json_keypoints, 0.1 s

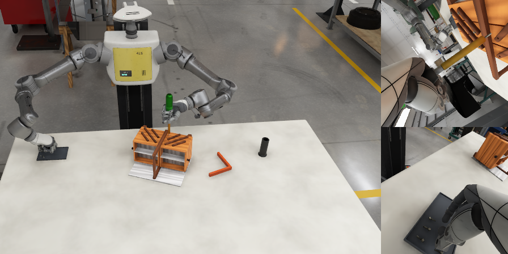R 518 -467 29, -20 -10 -98, -9 99 -8, 1, tips 18 38 123, 19 64 124, 7 47 80, -11 43 71. L 683 134 293, 89 -44 -10, 45 89 9, 0, tips 23 -65 115, 22 -42 71, 6 -40 72, -11 -38 64. Base. Camera 2077 -5 1333, -78 15 -60, 15 99 5
{"right": {"points": [541.2, -455.0, 145.9, 518.6, -476.9, 29.6, 516.7, -456.2, 27.9], "thumb": [17.5, 38.1, 122.9], "index": [18.9, 63.7, 123.8], "middle": [6.5, 46.6, 79.7], "ring": [-10.6, 43.1, 70.9]}, "left": {"points": [576.2, 187.0, 304.6, 687.7, 143.0, 293.4, 678.7, 125.2, 291.6], "thumb": [22.7, -64.8, 114.9], "index": [21.9, -42.0, 71.1], "middle": [5.5, -40.3, 71.8], "ring": [-10.9, -38.5, 64.5]}, "base": [0.0, 0.0, 0.000]}

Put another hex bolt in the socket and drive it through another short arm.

{"right": {"points": [541.3, -455.0, 145.9, 518.7, -477.0, 29.7, 516.8, -456.0, 28.0], "thumb": [17.6, 39.0, 122.4], "index": [18.5, 63.7, 123.7], "middle": [6.4, 47.0, 79.1], "ring": [-10.6, 43.2, 70.3]}, "left": {"points": [576.1, 187.0, 305.8, 687.5, 143.0, 293.9, 678.5, 125.2, 292.1], "thumb": [24.5, -71.2, 109.7], "index": [22.8, -49.2, 60.2], "middle": [5.3, -50.3, 63.8], "ring": [-11.9, -46.5, 57.5]}, "base": [0.0, -0.1, 0.000]}
